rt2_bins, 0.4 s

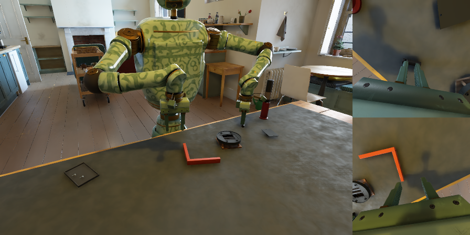R 427 -180 878, 0 0 -100, -35 -94 0, 52. L 378 258 786, 0 0 -100, 65 -76 0, 18. Base. Camera 1074 -507 1252, -81 42 -41, 46 89 -1

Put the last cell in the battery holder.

0 128 128 128 128 128 128 135 134 133 127 128 128 128 214 128 128 128
